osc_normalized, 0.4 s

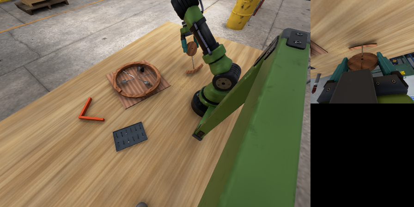R 261 -243 135, -49 18 -85, -35 -94 0, 86. Camera 23 444 534, 34 -44 -83, -79 -61 0

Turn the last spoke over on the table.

[0.290, -0.112, -0.327, -0.139, -0.400, -0.002, -0.81]
